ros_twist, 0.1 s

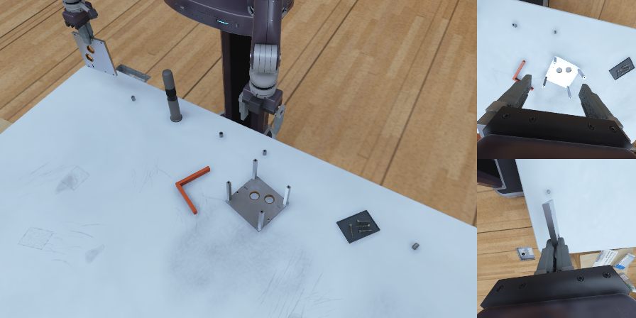R 368 -365 1028, 1 1 -100, 100 7 1, 9. L 434 368 1067, 0 0 -100, 0 100 0, 94. Base. Camera 1066 669 1863, -50 -30 -81, -50 86 0

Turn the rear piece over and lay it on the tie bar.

right_twist: {linear: {x: 0.000, y: 0.000, z: 0.000}, angular: {x: 0.02, y: 0.00, z: 1.48}}
right_gripper: {position: 0.000}
left_twist: {linear: {x: 0.000, y: 0.000, z: 0.000}, angular: {x: 0.00, y: 0.00, z: 0.00}}
left_gripper: {position: 0.094}
cmd_vel: {linear: {x: 0.000, y: 0.000}, angular: {z: 0.00}}
